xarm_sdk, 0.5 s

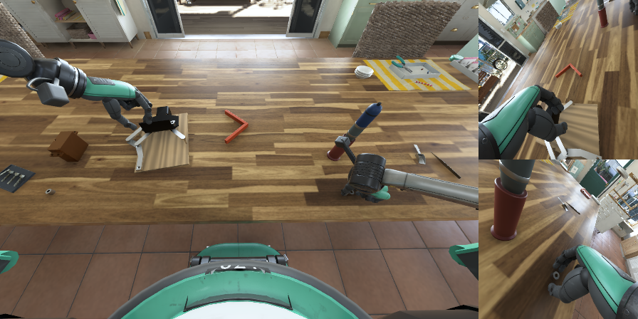R 325 -367 18, 0 1 -100, 18 -98 -1, 31, tips 15 24 124, 24 69 125, 7 69 125, -10 40 66, -22 39 59. L 468 270 192, 0 0 -100, -71 71 0, 23, tips 15 -28 125, 23 -66 126, 7 -66 126, -10 -41 65, -22 -39 59. Base. Head -1 49. Camera 137 -1 506, 54 -1 -84, -1 -100 0
right.set_servo_cartesian([325.3, -367.2, 18.4, -179.6, -0.2, 10.5])
right.set_gripper_position(271)
right.move_thumb(15.2, 23.7, 124.3)
right.move_index(23.8, 69.1, 125.2)
right.move_middle(6.7, 69.4, 125.3)
right.move_ring(-9.7, 40.4, 66.1)
right.move_little(-21.6, 39.3, 59.2)
left.set_servo_cartesian([467.8, 270.1, 191.5, 179.9, 0.1, -135.0])
left.set_gripper_position(208)
left.move_thumb(14.6, -27.5, 124.6)
left.move_index(23.1, -66.2, 126.0)
left.move_middle(6.6, -65.8, 125.9)
left.move_ring(-10.4, -40.5, 65.5)
left.move_little(-21.6, -39.5, 59.3)
base.move(0.0, 0.0, 0.0)
head.move(-0.7, 48.9)

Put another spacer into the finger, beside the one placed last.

right.set_servo_cartesian([325.6, -367.4, 17.7, -179.6, -0.3, 10.5])
right.set_gripper_position(166)
right.move_thumb(15.3, 29.8, 124.3)
right.move_index(23.8, 63.1, 125.2)
right.move_middle(6.7, 62.2, 125.3)
right.move_ring(-9.7, 40.5, 66.2)
right.move_little(-21.4, 39.4, 58.6)
left.set_servo_cartesian([467.6, 270.2, 191.5, 179.8, 0.1, -135.0])
left.move_thumb(14.6, -27.6, 124.6)
left.move_middle(6.6, -65.8, 125.8)
left.move_ring(-10.4, -40.4, 65.1)
left.move_little(-21.6, -39.5, 59.4)
base.move(0.0, -0.2, 0.0)
